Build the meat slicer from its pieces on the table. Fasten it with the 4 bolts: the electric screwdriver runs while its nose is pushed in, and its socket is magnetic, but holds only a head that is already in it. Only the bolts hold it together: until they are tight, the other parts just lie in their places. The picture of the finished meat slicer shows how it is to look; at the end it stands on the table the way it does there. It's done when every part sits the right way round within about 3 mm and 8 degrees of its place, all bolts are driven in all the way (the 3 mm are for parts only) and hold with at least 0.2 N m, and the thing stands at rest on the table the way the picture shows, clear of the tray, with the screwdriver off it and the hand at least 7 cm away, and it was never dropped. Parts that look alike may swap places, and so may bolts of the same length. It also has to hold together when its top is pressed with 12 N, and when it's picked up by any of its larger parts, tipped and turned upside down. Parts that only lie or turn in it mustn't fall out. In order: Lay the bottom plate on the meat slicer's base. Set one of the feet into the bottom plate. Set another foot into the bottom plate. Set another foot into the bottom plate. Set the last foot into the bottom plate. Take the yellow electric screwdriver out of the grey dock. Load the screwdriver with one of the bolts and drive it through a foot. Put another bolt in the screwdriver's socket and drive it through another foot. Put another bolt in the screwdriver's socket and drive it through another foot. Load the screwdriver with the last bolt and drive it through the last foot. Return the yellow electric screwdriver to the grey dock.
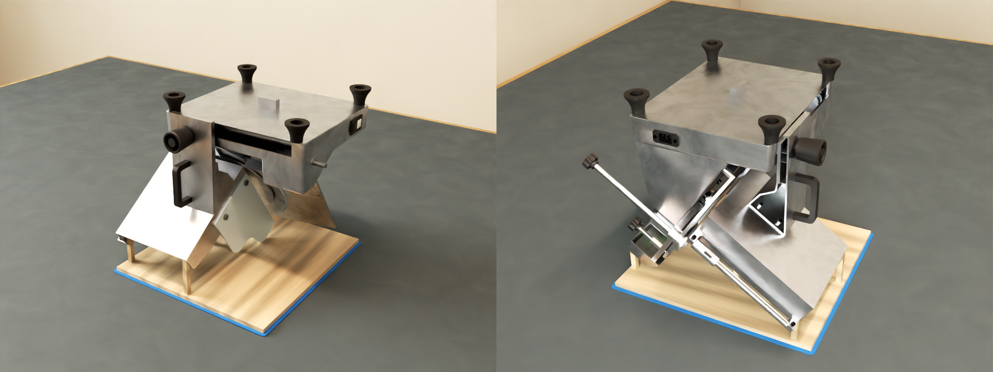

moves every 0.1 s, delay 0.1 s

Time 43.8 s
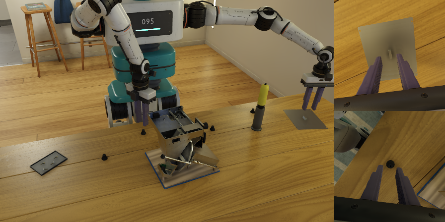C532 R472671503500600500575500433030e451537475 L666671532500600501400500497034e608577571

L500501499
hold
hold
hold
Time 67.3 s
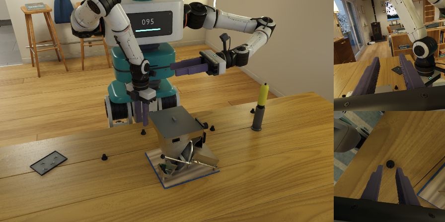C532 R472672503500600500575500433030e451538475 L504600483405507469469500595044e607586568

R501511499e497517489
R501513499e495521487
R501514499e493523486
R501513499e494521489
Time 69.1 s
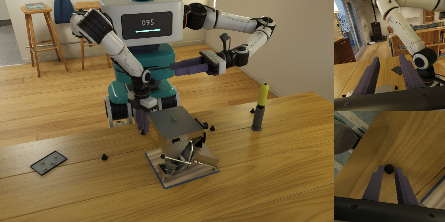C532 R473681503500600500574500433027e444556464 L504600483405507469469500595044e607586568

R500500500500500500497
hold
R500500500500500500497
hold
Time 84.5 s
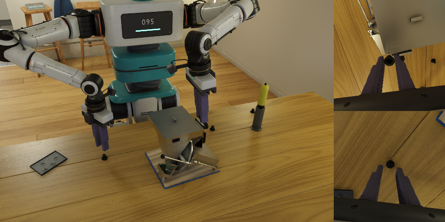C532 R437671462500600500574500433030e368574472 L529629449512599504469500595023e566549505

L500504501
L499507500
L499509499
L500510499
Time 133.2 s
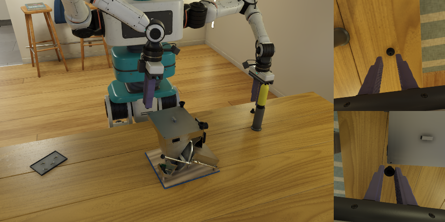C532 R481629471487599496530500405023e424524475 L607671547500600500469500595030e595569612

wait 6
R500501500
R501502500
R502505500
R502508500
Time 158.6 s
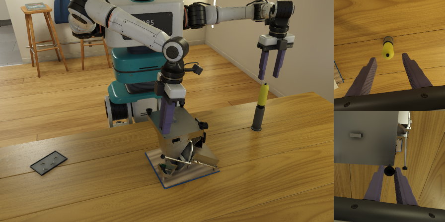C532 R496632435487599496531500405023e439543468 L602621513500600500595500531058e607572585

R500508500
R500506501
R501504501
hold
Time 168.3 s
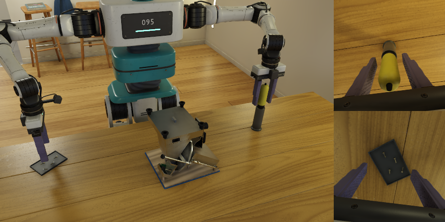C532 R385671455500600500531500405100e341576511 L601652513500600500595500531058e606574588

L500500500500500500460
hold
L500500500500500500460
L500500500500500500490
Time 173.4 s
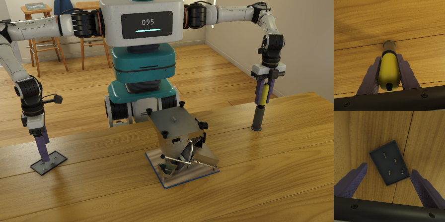C532 R385672456500600500536500407100e341576510 L601651513500600500595500531034e606574588

R504511506500477500460 L500471500
R505511506500477500460 L499467501
R504509505500481500460 L499464500
R503506503500488500460 L499462499
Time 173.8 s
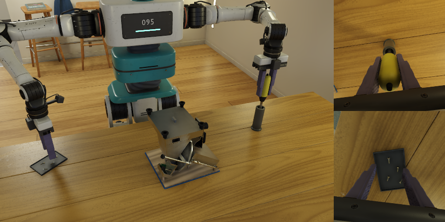C532 R387676459500600500563500422060e342576509 L601639514500600500595500531034e606573589

R501503502500494500460 L497462497
R500501501500498500480 L493462496
L487462494
L481462491
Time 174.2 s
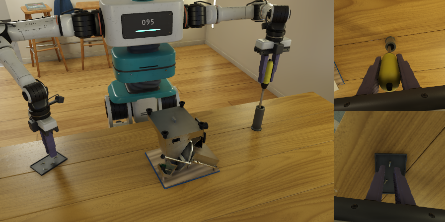C532 R388678460500600500572500431018e342576508 L600623513500600500595500531034e606572586

L475464487
L470466485e502482473
Re499503501 L466468484
L463470484e498478469
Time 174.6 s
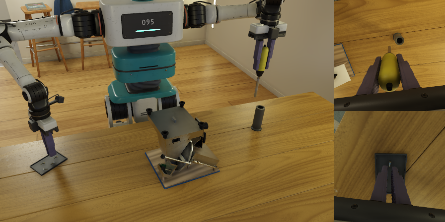C532 R388678460500600500572500430009e342576508 L589608508500600500595500531034e608566576

L462472483
L461473482
R500501500 L460475482e490476467
L459476482
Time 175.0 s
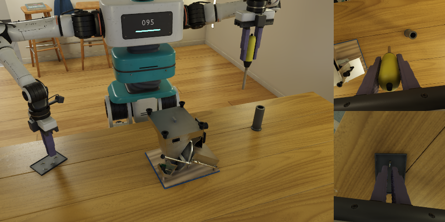C532 R388678460500600500572500430009e342576509 L573595500501600500595499531034e606556561

L458477482e483470470
L457478480e480467471
L457479479
L457480479
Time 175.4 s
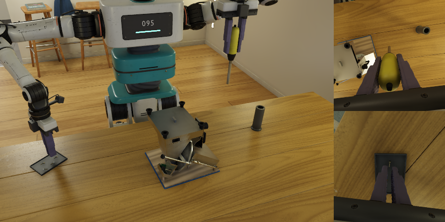C532 R388678459500600500572500430009e342577509 L554585492500600500595499531034e598544547

L457481480e473478470
L457481481
L457482481
L455484480e465482474
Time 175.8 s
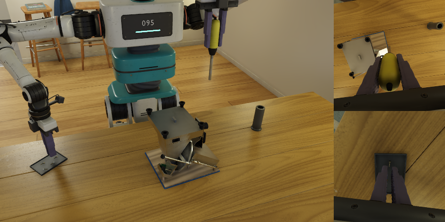C532 R388678459500600500572500430009e342577509 L535577484501600500595499531034e586534533

L455487480
L457489481
L461493483
L465497484
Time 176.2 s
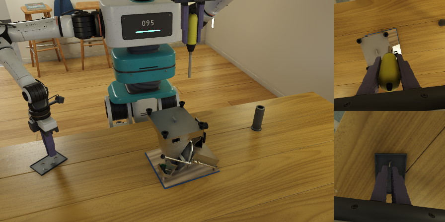C532 R388678459500600500572500430009e342577509 L516571475500600500595500531034e570527522

L471500487e474495488
L478502490
L487503494499500500500
L494503497
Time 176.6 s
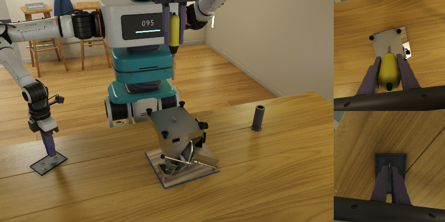C532 R388678459500600500572500430009e342577509 L503571470500600500595500531034e558525516

L498501499
L499500500
hold
hold
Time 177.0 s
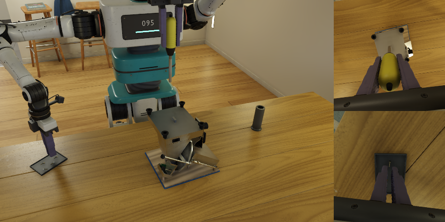C532 R388678459500600500572500430009e342577509 L501572469500600499595500531034e557526515

L500499500
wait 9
R500502500
R500504500500499500500
R499506500500498500500
R499508500500498500500
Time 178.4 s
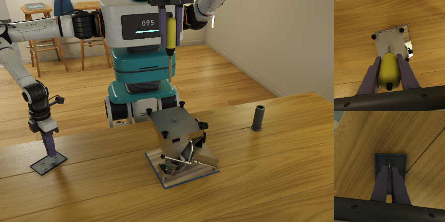C532 R388679459500600500572500431009e342577508 L501572469500600499595500531034e557526515

R499510501500498500500
R500510501500498500500
R500508501
R500506500
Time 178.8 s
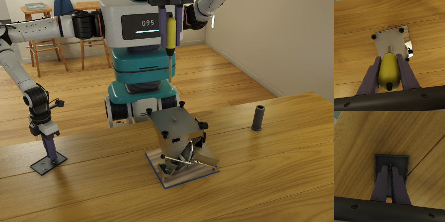C532 R387683460500600500574500433009e343577506 L501572469500600499595500531034e557526515

hold
R500501500
R501501500
R501501501500500500491
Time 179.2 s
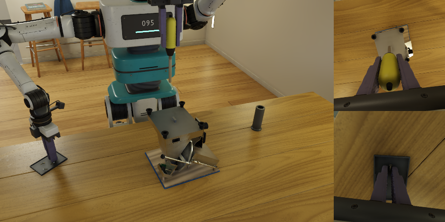C532 R387684460500600500574500433009e343577505 L501572469500600499595500531034e557526515

hold
hold
hold
hold
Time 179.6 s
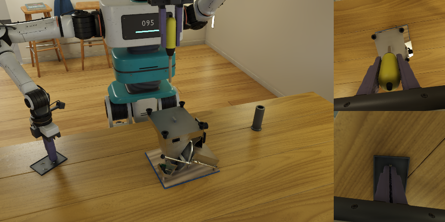C532 R388684460500600500574500433002e343577505 L501572469500600499595500531034e557526515

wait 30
R500500500
R500498500
R501493499
R504487499501500499500
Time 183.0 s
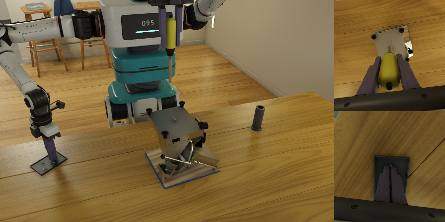C532 R388684460500600500574500433002e343577506 L501573469500600499595500531034e557526515

R509481500503501497500
R514475501505501496500
R521470503507502494500
R530467504510503491500
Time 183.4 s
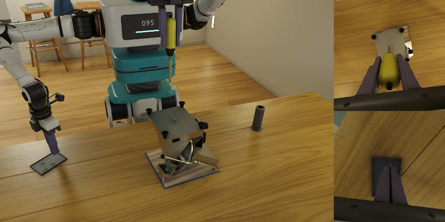C532 R393674460505600505574500432002e343576507 L501572469500600499595500531034e557526515

R537466504512503489500
R542468503513504487500
R546470503513504486500
R546470503513504486500
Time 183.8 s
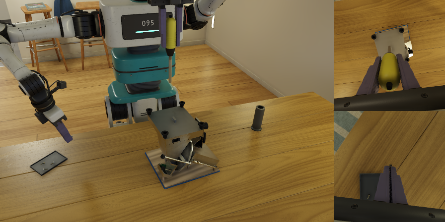C532 R407662461520596519570500429002e345575501 L501572469500600499595500531034e557526515

R547471503513504486500
R549472504513504486500
R550473505513504485500
R549474505513505485500
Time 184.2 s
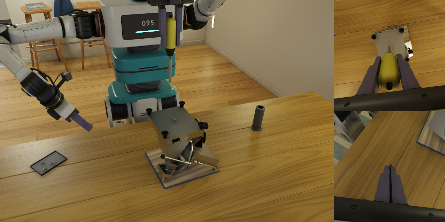C532 R430647463542583537566500425002e350573492 L501572469501600499595500531034e557526515

R548474505512505485500
R549474505511504485500
R551476504511504484500
R552477504512505484500
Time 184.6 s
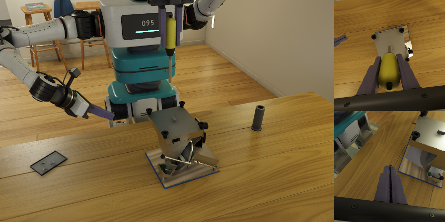C532 R452636465561563547561500421002e356574484 L501572469501600499595500531034e557526515

R551478504511505484500
R551478504511505484500e518510484
R551479504510505484500
R550480505510504485500
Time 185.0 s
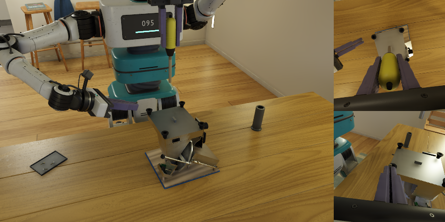C532 R474626466577538551556500417002e364578476 L501573469500600499595500531034e557526515

R547483506509504486500
R543486506508504487500
R537489506506503490500e518515491
R528492506504502493500
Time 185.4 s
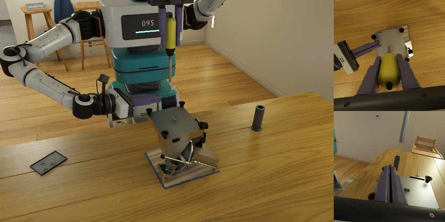C532 R494619469585515551552501414002e373587470 L501572469500600499595500531034e557526515

R519496505502502496500
R511498504
R505499502
hold
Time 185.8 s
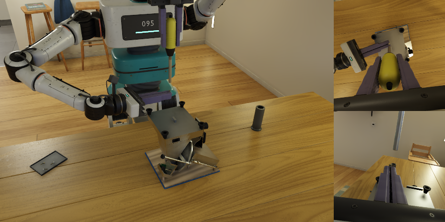C532 R502617470586510549550500413002e378590468 L501572469500600499595500531034e557526515

hold
R500500501
hold
R500500500
hold
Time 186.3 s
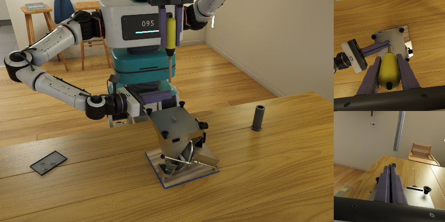C532 R502617470586510549550500413002e378590468 L501572469500600499595500531034e557526515

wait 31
L500501500
L500504501
L500507502
L499509502
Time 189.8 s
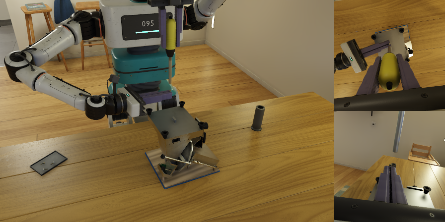C532 R502617470586510549550500413002e378590468 L501573469500600499595500531034e557526515

L499511502
L499511502
L500509501
L500507501
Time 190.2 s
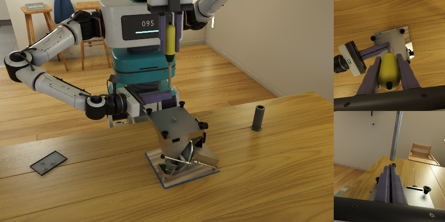C532 R502617470586510549550500413002e378590468 L501578470500600499595500531034e559528514

L500505501
L500504500
R500499500500500499500 L500504500
L500506500
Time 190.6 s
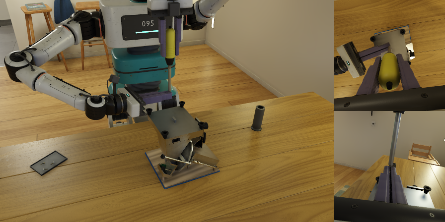C532 R502618470586510549550500413002e378590468 L501581470500600499595500531034e560529514

L500507500
L500507500
L500507500
L501507500
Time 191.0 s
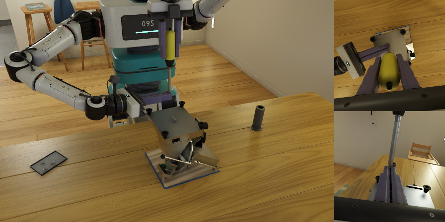C532 R502618470586511549549500413002e378590468 L501582470500600500595500531034e560530514

hold
L499505500
hold
hold
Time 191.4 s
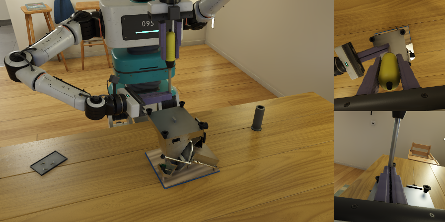C532 R502618470586511549549500413002e378590468 L501583470501600500595500531034e560530513

hold
hold
hold
hold
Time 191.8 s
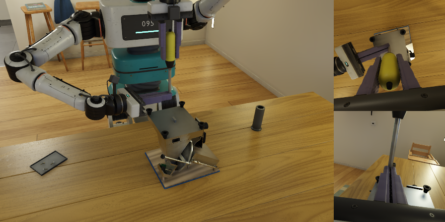C532 R502618470586511549549500413002e378590468 L501583470501600500595499531034e560530513

hold
hold
L500502500
R500497501500499499514 L500499500
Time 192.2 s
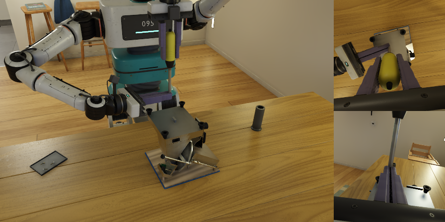C532 R502618470586510549549500413002e378590468 L501583470501600500595500531034e560530513

L500499500
hold
hold
hold
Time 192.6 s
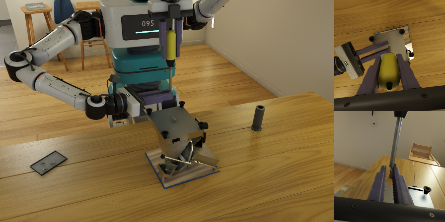C532 R502617470586510550550500414016e378590468 L501583470501600500595499531034e560530513

L500497500
L500495501e499495502
L500491501
L500489501
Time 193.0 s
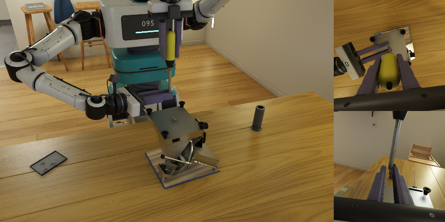C532 R502617470586509550550500414016e379590468 L501582470500600499595500531034e560529514

L500488500
R500501500 L499489499
L499491500
L500493500
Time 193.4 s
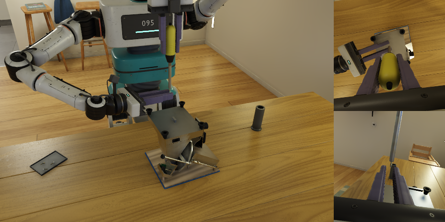C532 R502617470586510550550500414016e379590468 L501578470500600500595500531034e559528514

L500496500
hold
hold
hold
L500498500
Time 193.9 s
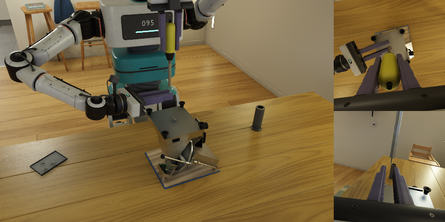C532 R502617470586510550550500414016e379590468 L501576470500600499595500531034e558527515

hold
hold
hold
hold
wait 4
